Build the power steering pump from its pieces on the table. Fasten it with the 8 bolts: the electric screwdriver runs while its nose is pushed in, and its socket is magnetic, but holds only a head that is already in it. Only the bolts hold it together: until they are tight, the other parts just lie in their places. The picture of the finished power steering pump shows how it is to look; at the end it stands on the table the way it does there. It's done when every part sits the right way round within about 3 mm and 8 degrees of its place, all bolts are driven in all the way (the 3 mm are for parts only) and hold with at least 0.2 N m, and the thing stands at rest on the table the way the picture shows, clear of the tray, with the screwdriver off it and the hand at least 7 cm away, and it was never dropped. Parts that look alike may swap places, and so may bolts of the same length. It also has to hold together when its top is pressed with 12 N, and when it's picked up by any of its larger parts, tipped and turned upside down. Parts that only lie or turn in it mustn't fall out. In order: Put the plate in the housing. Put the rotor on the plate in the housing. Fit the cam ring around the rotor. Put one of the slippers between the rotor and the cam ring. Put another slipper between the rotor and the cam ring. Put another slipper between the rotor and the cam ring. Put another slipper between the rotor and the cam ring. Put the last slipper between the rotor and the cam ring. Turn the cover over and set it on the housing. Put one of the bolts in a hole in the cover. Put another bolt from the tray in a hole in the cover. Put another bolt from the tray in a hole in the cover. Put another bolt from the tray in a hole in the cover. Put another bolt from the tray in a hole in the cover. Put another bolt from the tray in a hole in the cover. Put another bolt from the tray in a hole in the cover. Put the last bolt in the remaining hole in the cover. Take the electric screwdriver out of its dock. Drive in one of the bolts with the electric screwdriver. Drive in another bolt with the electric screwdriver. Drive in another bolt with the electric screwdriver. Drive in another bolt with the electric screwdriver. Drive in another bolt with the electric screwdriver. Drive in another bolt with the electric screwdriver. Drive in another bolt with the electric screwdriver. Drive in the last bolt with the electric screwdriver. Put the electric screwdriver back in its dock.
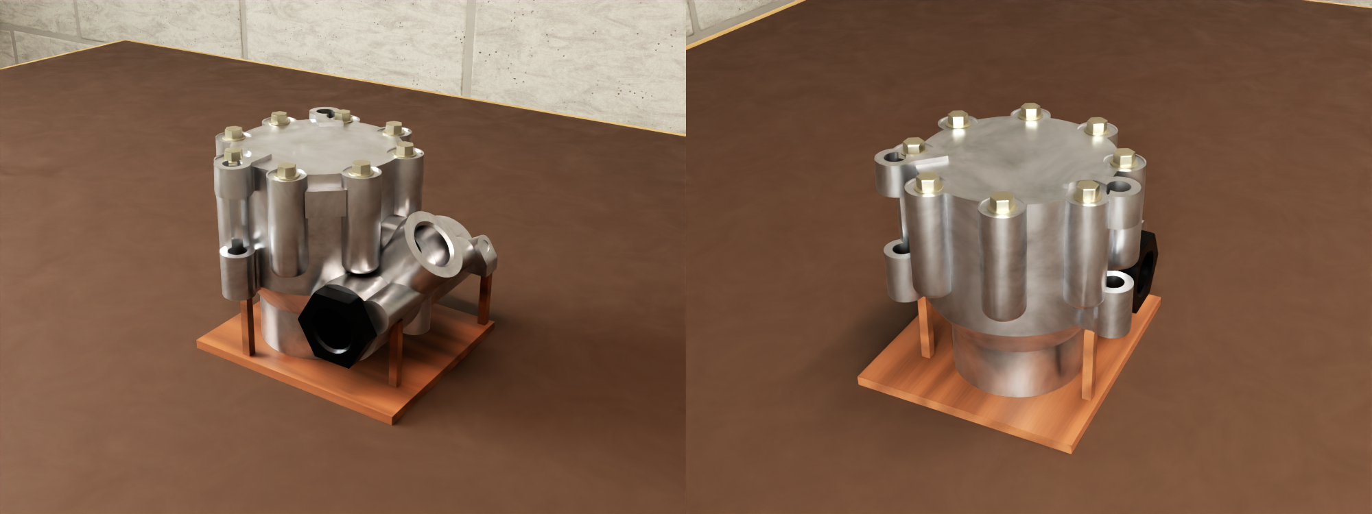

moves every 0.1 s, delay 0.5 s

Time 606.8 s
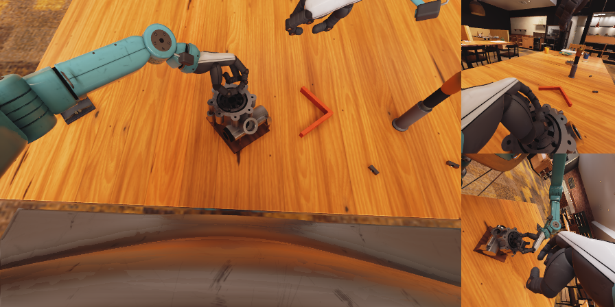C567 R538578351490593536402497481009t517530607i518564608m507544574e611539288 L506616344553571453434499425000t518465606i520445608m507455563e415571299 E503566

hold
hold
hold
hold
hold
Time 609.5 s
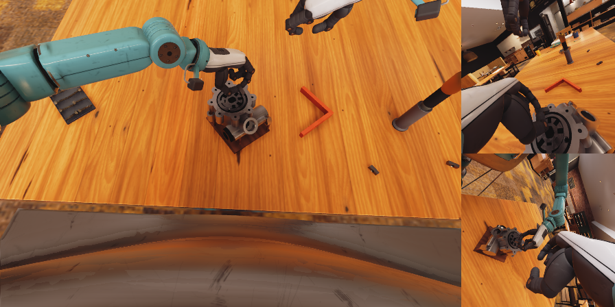C567 R538578351490593536402497481009t517530607i518564608m507544574e611539288 L507613345529595493420520443001t518465606i519445608m507455563e410562302 E503566

L501502498515505503500
L501504498513504503500
L500506499510503502500
L500507500506502501500
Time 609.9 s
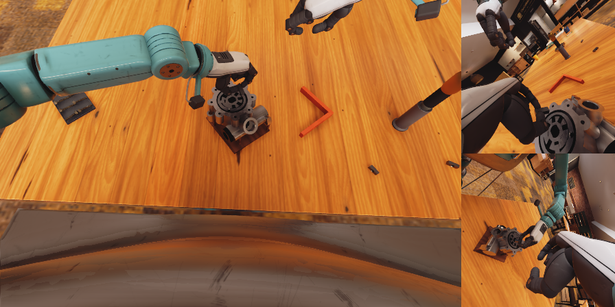C567 R538578351490593536402497481009t517530607i518564608m507544574e611539288 L507612345522596516414527456001t518465606i519445608m507455563e409563301 E503566

L500507500503501501500
L500506500
hold
hold
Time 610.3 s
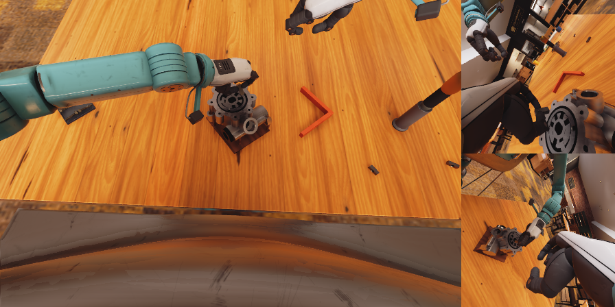C567 R538578351490593536402497481009t517530607i518564608m507544574e611539288 L507613345519591536410531468001t518465606i519445608m507455563e408567298 E503566

L500501500
hold
L500500500
hold
